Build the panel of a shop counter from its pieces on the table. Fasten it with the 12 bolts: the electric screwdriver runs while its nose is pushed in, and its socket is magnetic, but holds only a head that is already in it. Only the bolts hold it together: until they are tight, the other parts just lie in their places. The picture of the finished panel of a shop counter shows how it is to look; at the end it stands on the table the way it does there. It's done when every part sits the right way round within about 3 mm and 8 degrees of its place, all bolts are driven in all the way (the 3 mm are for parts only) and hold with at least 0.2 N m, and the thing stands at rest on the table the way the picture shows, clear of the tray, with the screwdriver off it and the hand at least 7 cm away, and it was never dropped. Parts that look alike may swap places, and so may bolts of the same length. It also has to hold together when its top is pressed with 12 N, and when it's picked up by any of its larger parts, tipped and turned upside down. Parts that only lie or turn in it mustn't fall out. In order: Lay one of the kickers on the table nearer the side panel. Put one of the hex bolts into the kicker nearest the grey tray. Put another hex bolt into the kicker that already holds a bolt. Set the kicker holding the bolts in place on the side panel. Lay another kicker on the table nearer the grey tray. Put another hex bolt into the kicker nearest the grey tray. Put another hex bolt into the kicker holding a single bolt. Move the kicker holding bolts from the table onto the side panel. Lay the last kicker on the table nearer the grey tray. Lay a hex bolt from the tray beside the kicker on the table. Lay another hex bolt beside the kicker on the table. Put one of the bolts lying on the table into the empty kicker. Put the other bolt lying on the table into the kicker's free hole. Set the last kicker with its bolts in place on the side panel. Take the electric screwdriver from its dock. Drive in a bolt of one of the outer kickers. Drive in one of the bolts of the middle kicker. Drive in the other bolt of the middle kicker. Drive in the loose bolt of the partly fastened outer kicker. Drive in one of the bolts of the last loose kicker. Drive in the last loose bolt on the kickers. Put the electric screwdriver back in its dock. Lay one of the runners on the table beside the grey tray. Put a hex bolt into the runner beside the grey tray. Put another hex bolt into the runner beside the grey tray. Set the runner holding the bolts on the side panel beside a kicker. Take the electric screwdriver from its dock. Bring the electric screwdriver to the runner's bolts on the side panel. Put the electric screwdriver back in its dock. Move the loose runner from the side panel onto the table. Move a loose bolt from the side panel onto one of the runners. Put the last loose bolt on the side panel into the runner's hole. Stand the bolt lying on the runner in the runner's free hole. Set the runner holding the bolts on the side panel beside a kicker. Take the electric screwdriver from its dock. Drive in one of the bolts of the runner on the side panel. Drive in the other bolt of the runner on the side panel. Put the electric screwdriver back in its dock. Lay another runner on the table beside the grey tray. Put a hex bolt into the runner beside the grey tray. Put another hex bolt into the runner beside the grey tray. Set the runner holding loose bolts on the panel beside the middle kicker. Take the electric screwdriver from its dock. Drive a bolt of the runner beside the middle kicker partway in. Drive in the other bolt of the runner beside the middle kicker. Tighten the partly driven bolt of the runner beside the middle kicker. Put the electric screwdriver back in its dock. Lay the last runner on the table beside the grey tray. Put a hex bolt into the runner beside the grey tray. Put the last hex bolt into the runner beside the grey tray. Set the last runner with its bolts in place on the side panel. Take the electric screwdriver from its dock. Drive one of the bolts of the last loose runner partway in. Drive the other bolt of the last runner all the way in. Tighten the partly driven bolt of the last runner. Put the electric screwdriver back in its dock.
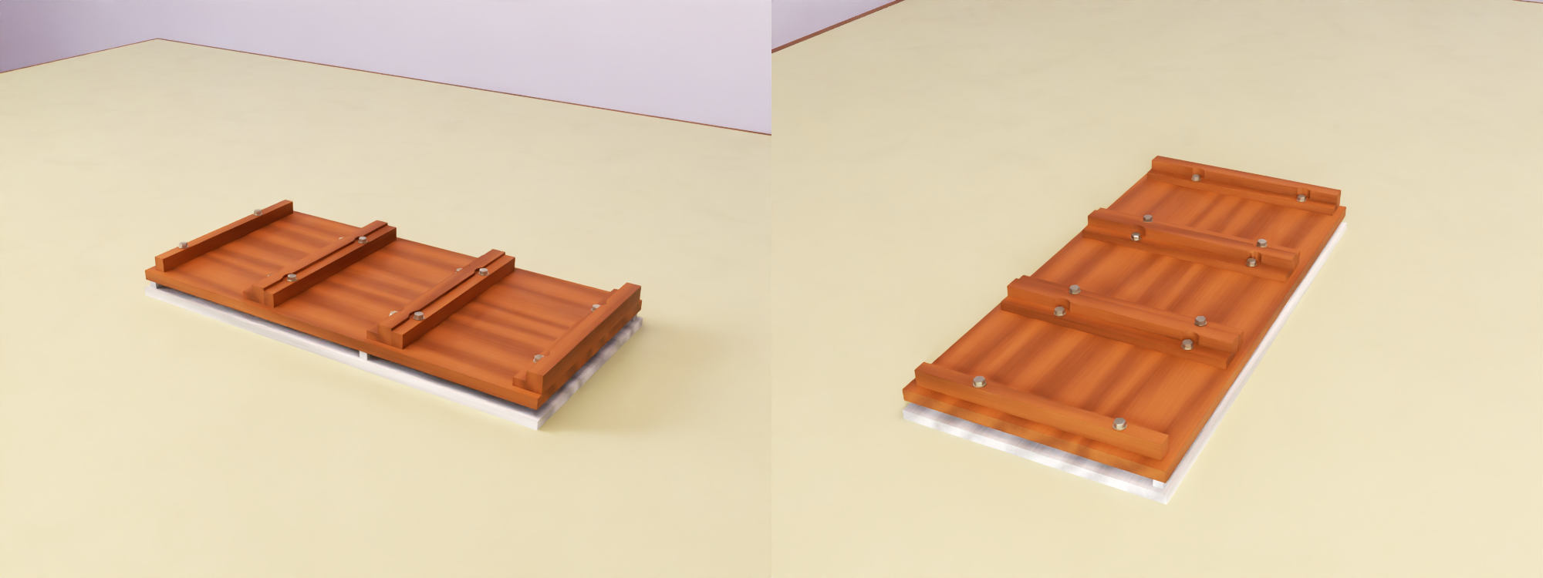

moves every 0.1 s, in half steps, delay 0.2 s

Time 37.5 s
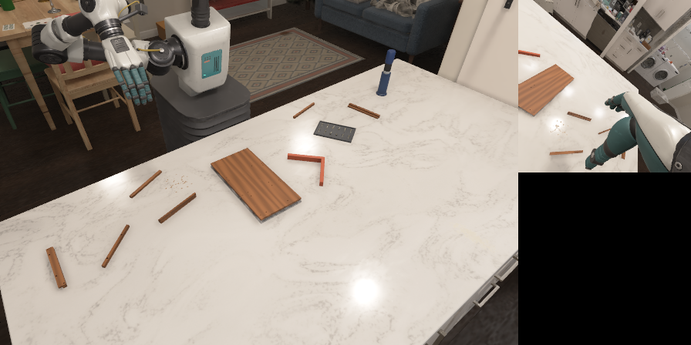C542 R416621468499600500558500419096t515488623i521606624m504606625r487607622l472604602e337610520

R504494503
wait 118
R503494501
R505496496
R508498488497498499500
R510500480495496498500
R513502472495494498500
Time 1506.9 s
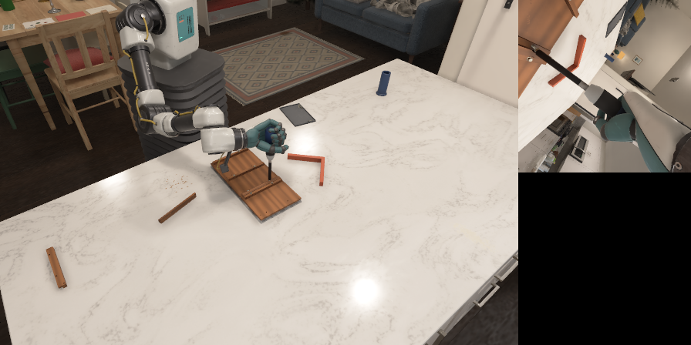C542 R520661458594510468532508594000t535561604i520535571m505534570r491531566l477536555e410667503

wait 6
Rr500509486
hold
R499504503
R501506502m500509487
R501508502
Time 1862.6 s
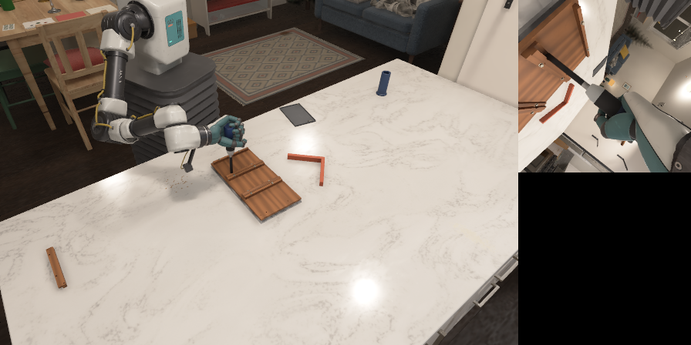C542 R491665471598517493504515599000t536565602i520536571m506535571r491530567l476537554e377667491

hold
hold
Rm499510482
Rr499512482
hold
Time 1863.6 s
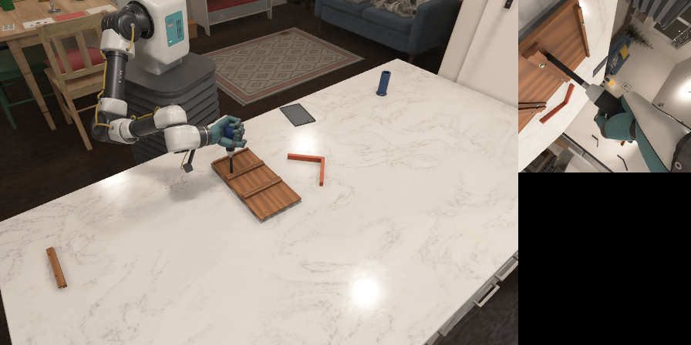C542 R491665471598517493504515599000t536565602i520536571m505535571r491530567l476537554e377667491

R503506501t497507496
hold
hold
hold
R503506501
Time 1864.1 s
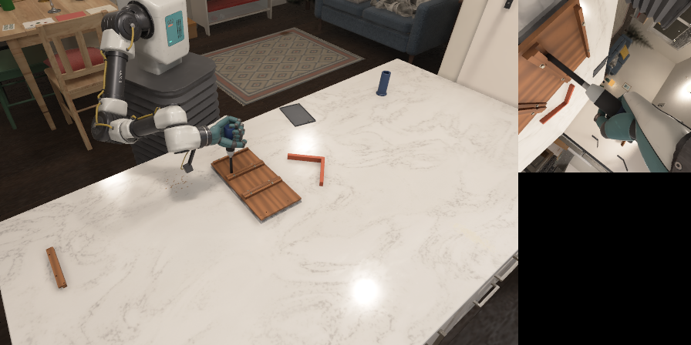C542 R491666471598517493504515599000t536565602i520536571m505535571r491530567l476537555e377667491

Ri501509482m500510483
hold
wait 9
R503500501l504501500
R503498501
R503496501
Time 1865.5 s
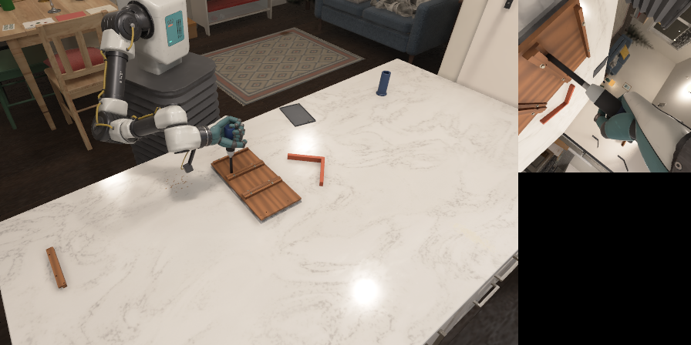C542 R491665471598517493504515599000t536565602i520536571m506535571r491530567l476537554e377667491

R503496501
hold
R501500502
R501504502t498507496l503501500
R501508502
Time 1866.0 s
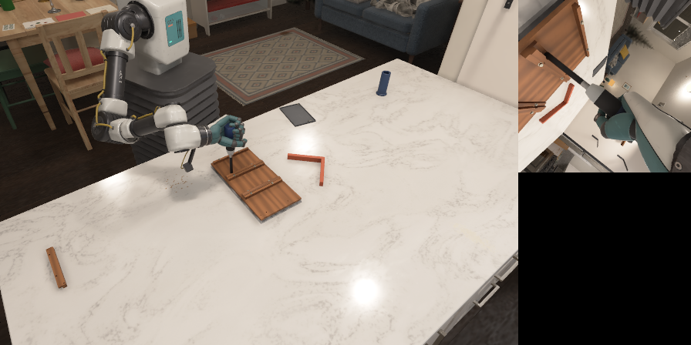C542 R491665471598517493504515599000t536565602i520536571m506535571r491530567l476537555e377667490

R503510501
hold
Rt498507496
hold
hold
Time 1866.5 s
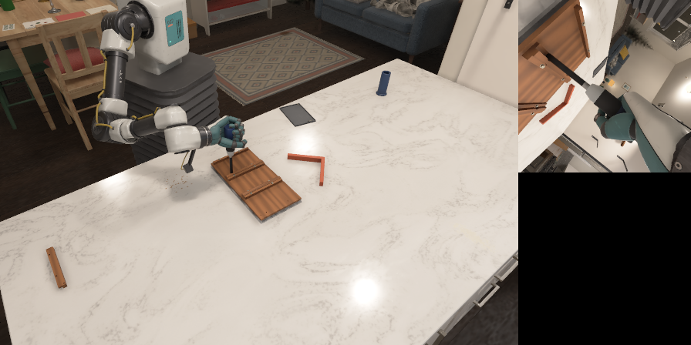C542 R491666471598517494504515599000t536565602i520536571m506535571r491530567l476537554e377667491

hold
Ri502509482
hold
hold
hold
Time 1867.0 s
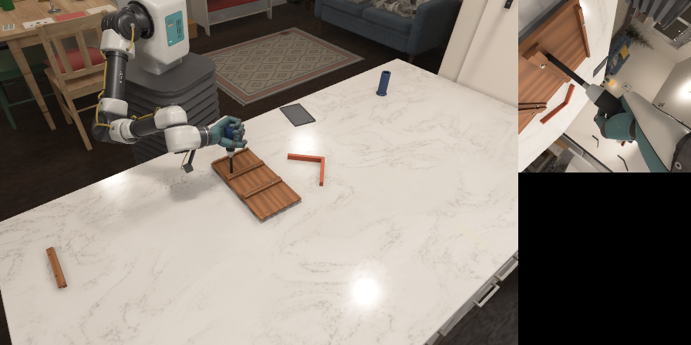C542 R491666471598517493504515599000t537565601i520536571m506535571r491530567l476537554e377667491

Rt498507495
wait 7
R501502502
R501498502498500496500t497507496
R505498511491500500500
R511500524484500503500m499510483
R515504537475500507500i501509483
R518510543469498510500
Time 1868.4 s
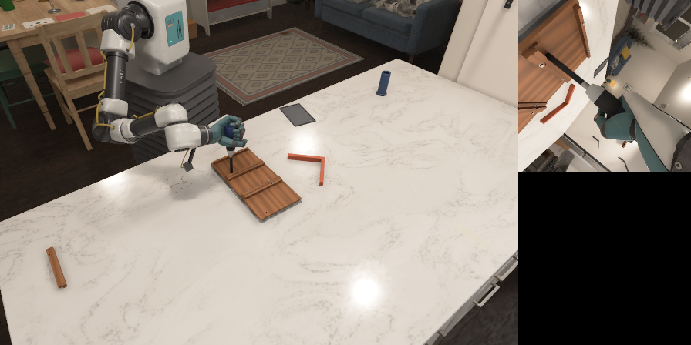C542 R491665473598519492504520598000t536565602i520536571m505535571r491530567l476537554e378668492

R520514544468498513500
R522516543468500513500
R519518540468500513500
R514516535472500511500
R509508524481500507500
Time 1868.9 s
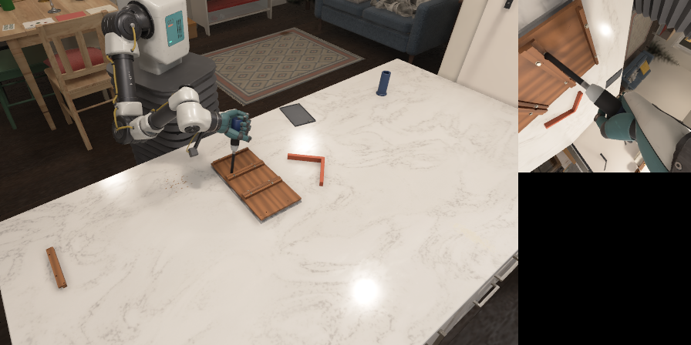C542 R496669483595528487498547588000t536565602i520536571m505535571r491530567l476537554e392678504

R506498513490500502500
R502490504m500510483
R501486502
R501488502
R502492504r499512483
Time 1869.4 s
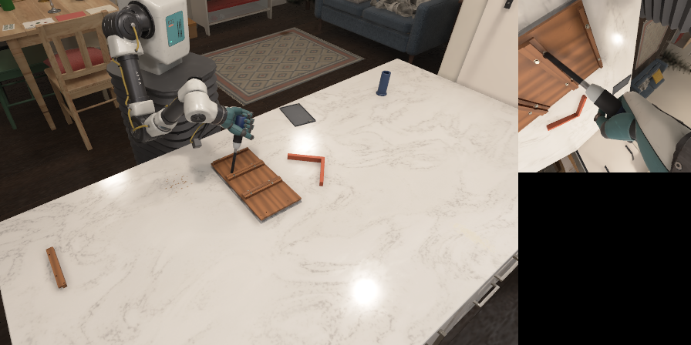C542 R497669485594530485498552585000t536565602i520536571m505535571r491530567l476537554e398680510

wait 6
Rt497506497
hold
hold
hold
hold
Rt498507496
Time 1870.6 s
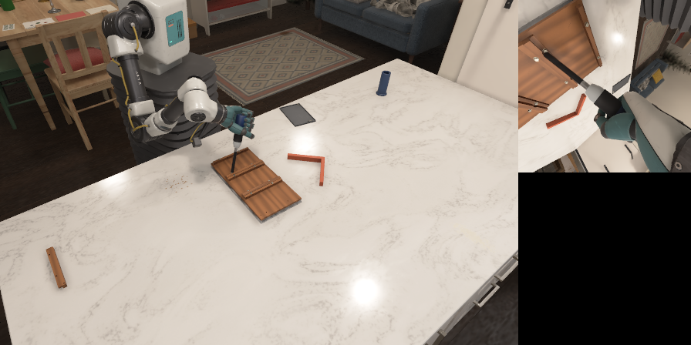C542 R497669485594529485498552585000t536565602i520536571m506535571r491530567l476537554e398680510

hold
hold
hold
hold
R499496503
hold
Rt498507495l503500501
hold
hold
hold
hold
Rr498512482
hold
hold
hold
Ri502509482
hold
Rt497506496
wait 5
Rt498506497
Rm499510483
Ri501509482
R501494502r499512483
R501488502
R502474499504500498500
R504460498509500496500
R506446493516500492500
R508434488522498490500
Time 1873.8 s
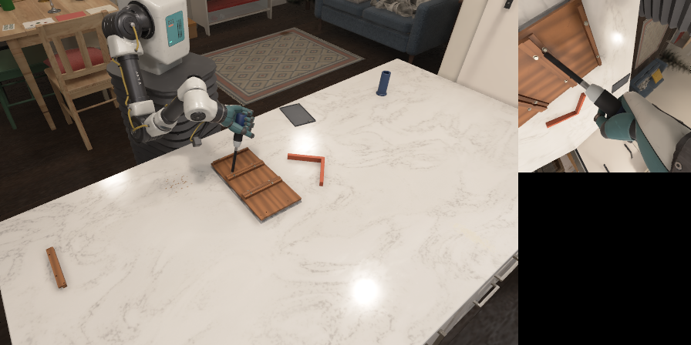C542 R498665485595528486498550587000t536565602i520536571m505535571r491530567l476537554e398678507

R509426482527498487500m500510483
R509420482531496486500
R510424484533498485500
R510432484529498486500
R512448488524498489500
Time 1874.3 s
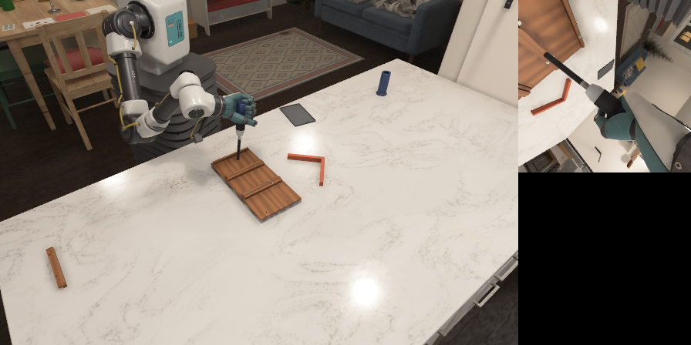C542 R500649481597521492501531595000t536565602i520536571m505535571r491530567l476537554e395669494

R510462493516498492500
R506478499509498496500
R501488502
hold
hold
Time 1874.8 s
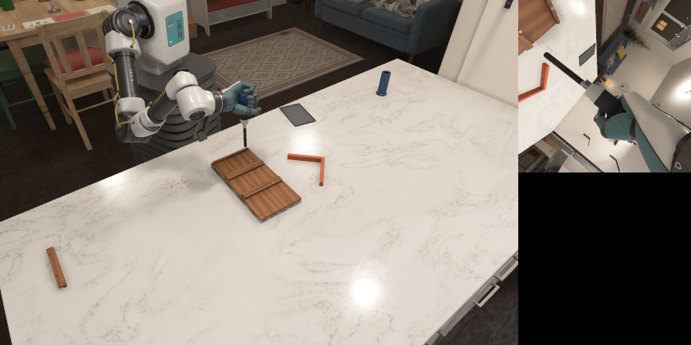C542 R502640479599515496501515599000t536565602i520536571m505535571r491530567l476537554e396665490

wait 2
Ri501509483
hold
Rl503501500
Rt497506496 B500502500
B502506500
B504512500
B506519500
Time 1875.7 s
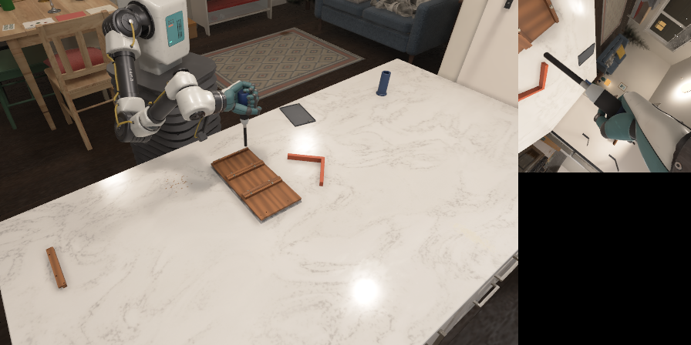C542 R502640479599515496501515599000t536565602i520536571m505535571r491530567l476537554e397665490

B507526500
Ri502509483 B509532500
B510538500
B512544500
R499496503 B514549500
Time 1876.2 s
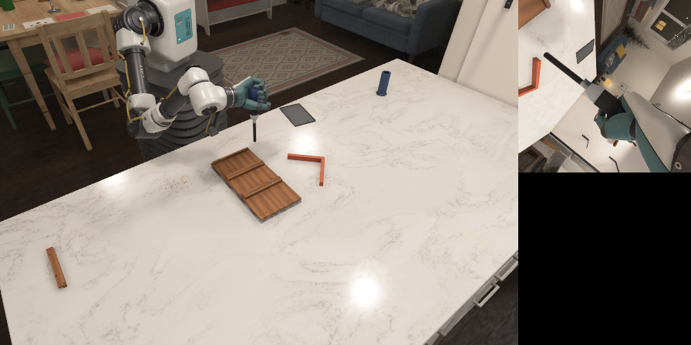C542 R512640488599515496501516599000t536565601i520536571m505535571r491530567l476537554e408666500

B515553500
B516557500
B517562500
B518565500
B519568500
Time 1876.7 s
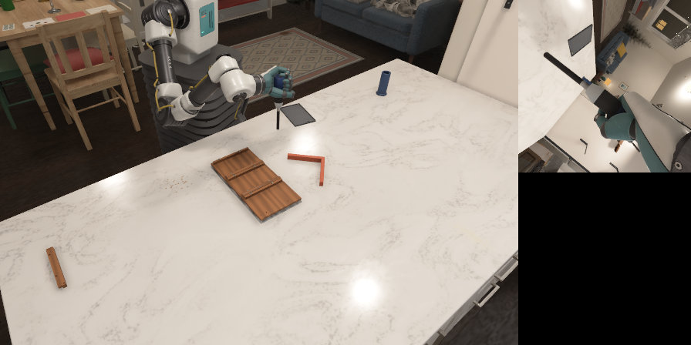C542 R533640506599515496501515599000t536565601i520536571m505535571r491530567l476537554e430666520

B520569500
B520570500
B520572500
Rt498506497 B520574500
B520573500
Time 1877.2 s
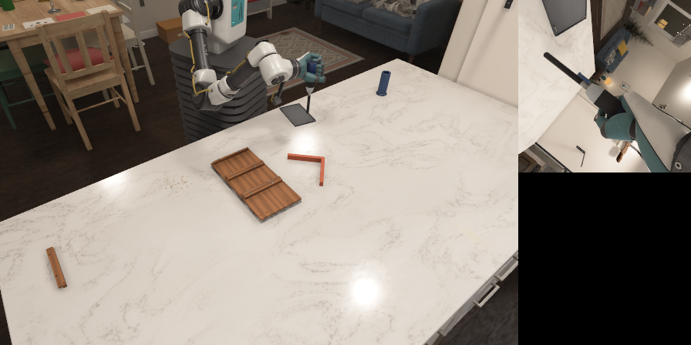C542 R562640531599515496501515599000t536565601i520536571m505535571r491530567l476537554e459665545

B520573500
B520571500
B519568500
B519566500
B518563500
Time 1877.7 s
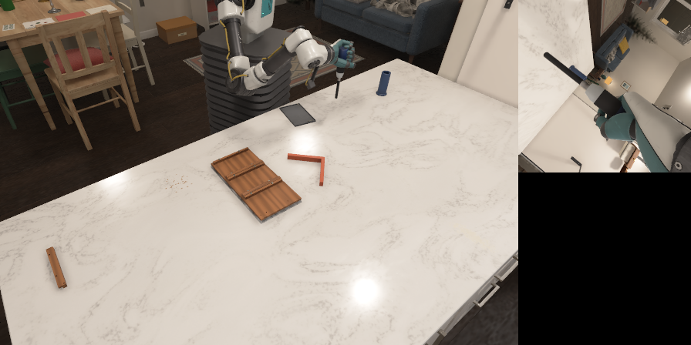C542 R592640557599515496501516599000t536565602i520536571m505535571r491530567l476537554e488665571

B517560500
B515556500
B514552500
B513546500
B512541500
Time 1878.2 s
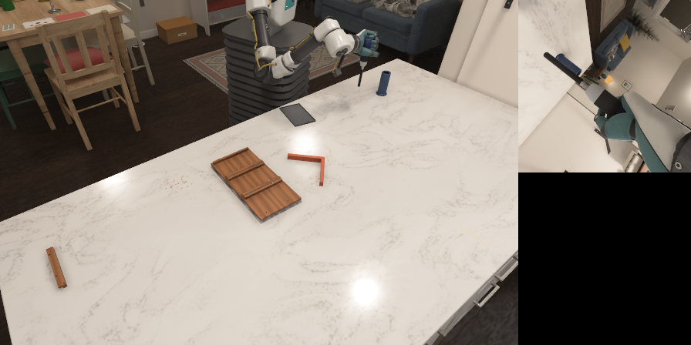C542 R616640579599515496501516599000t536565602i520536571m505535571r491530567l476537554e512665592

B510535500
Rt498507496 B508529500
Ri501509483 B506523500
B504517500
B503510500
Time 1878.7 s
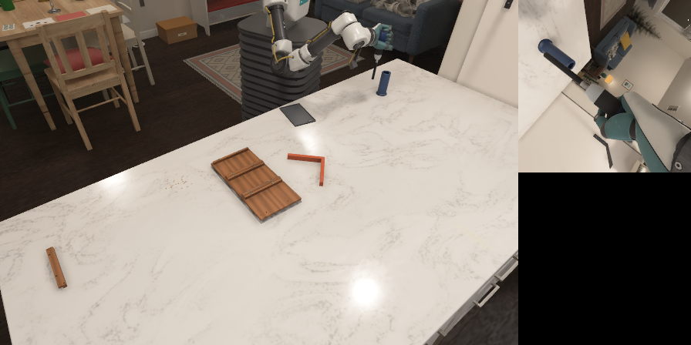C542 R631640592599515496501516599000t536565602i520536571m505535571r491530567l476537554e525665603

hold
hold
hold
hold
hold
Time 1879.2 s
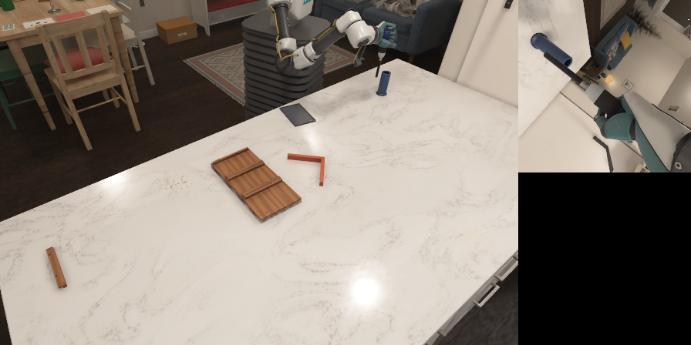C542 R634640594599515496501515599000t537565602i520536571m505535571r491530567l476537554e527665605

Rt497507495
hold
hold
hold
hold
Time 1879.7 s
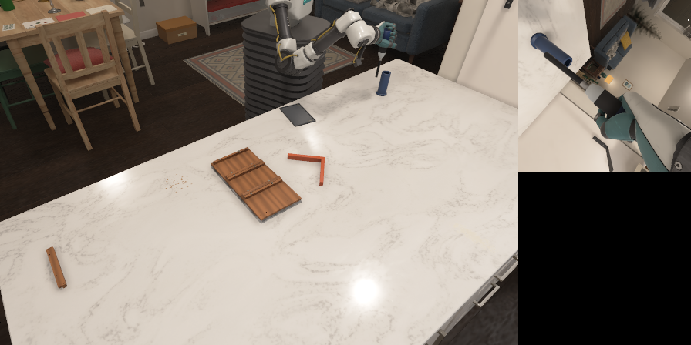C542 R634640594599515496501516599000t536566601i520536571m505535571r491530567l476537554e528665605

hold
hold
Rt498506497
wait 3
Rl503501501
hold
R501494506
R507494515
R513492527t497506496
R520494539
R524494542
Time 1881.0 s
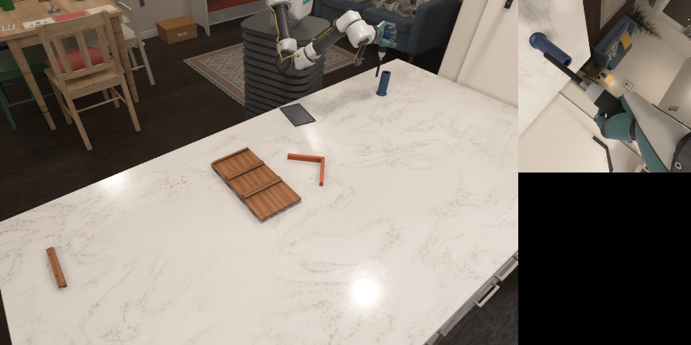C542 R635640596599515496501515599000t536565602i520536571m505535571r491530567l476537554e530667607

R522492538
R515492528
R508494516l503500500
hold
hold
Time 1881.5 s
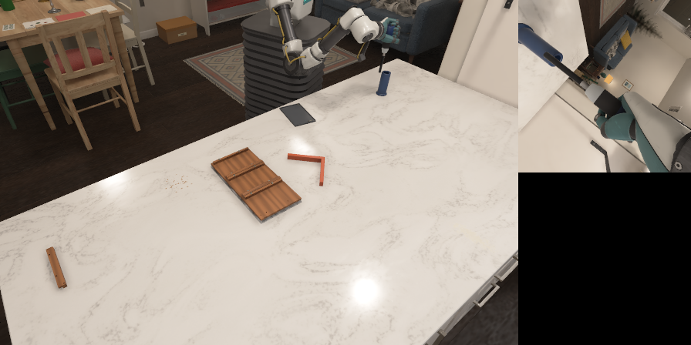C542 R640639604599515496501515599000t536565602i520536571m505535571r491530567l476537554e537670614

hold
Ri502509483
hold
Rr498512483
hold
hold
hold
Rm499510484
hold
hold
Rt498505497
hold
hold
hold
hold
hold
Rt498506497
Rr499512483l503501501
Rm500510484
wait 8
Rt498507496
hold
R506498508l503500500
R513500514m500510483
R523500525
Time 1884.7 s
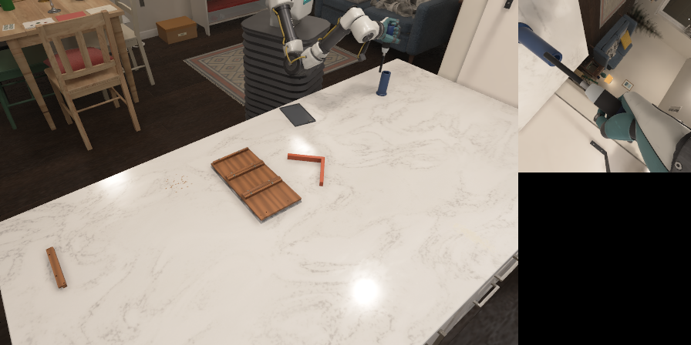C542 R640639604599515496501516599000t537565602i520536571m505535571r491530567l476537554e538670614

R530502532
R537504536
R537508538t497507495
R529510533
R519512526
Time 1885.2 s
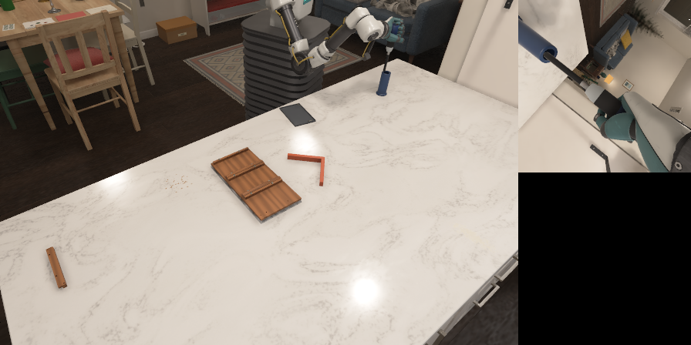C542 R648641611599514496501516599000t537565602i520536571m506535571r491530567l477537554e548673624

R509518514
R503528505
R499542503i501509482
R500550504
R500556504t497506497
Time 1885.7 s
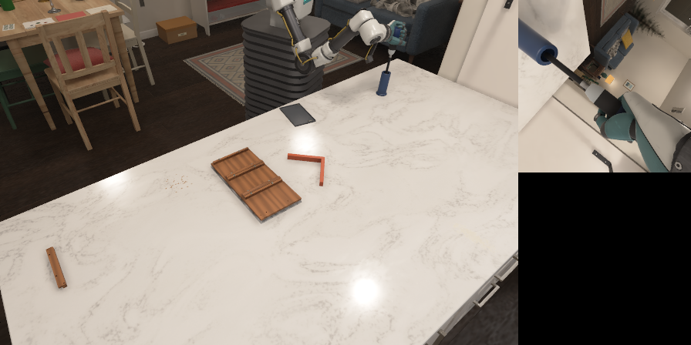C542 R650649614599515496501516599000t536566601i520536571m506535571r491530567l477537554e549676630

R502558504
R500556504
R501548506l503501501
R500534504
R500522504499498503500
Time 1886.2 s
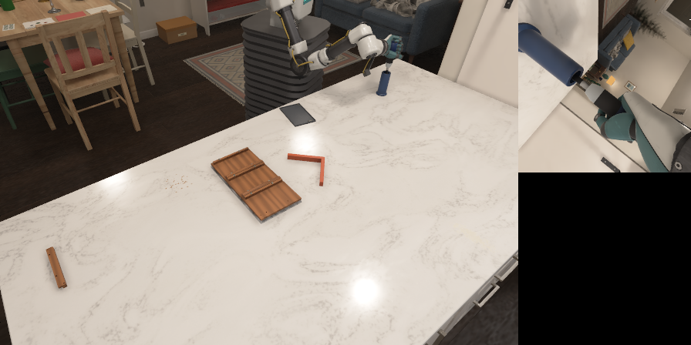C542 R651663614599514496501516599000t536565602i520536571m506535571r491530567l476537554e545680634

R499508503m499510483
hold
hold
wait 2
R499496503
Ri502509483
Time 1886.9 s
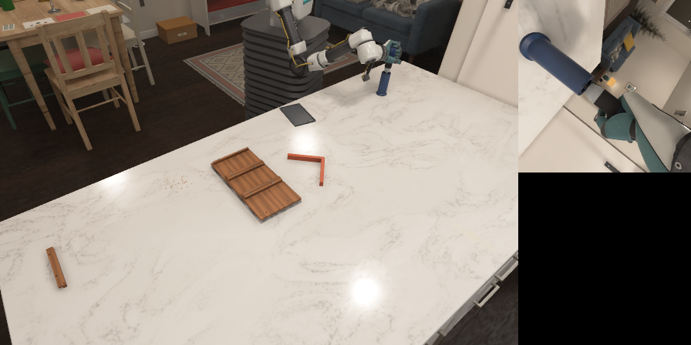C542 R651666614599515497500516599000t536565602i520536571m505535571r491530567l476537554e544680635

Rt498506496
hold
R499496503500500500500
R499498503l503500500
R499502503
R499504503
R499506503
R499506503
R499506503m500510483
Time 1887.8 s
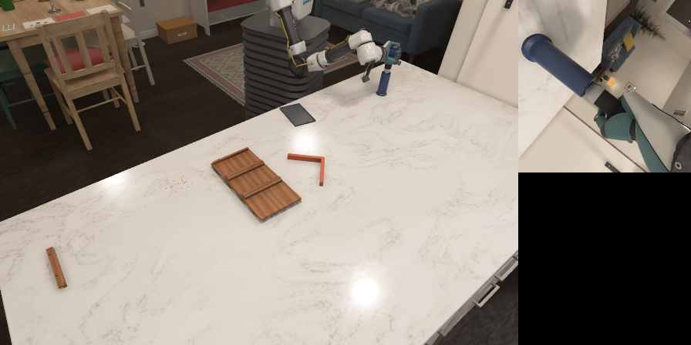C542 R651667614599515497500516599000t536565602i520536571m505535571r491530567l476537554e544680635

R499506503
R499506503
Rt498505497
R501500502
hold
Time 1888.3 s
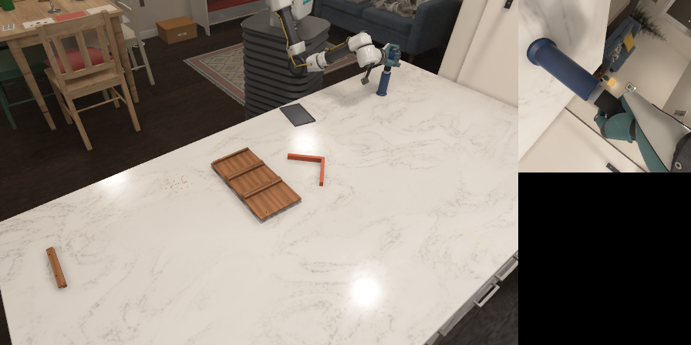C542 R651669614599515497500516599000t536565602i520536571m505535571r491530567l476537554e543681635

hold
hold
hold
R499496503500500500500
hold
Rl503501501
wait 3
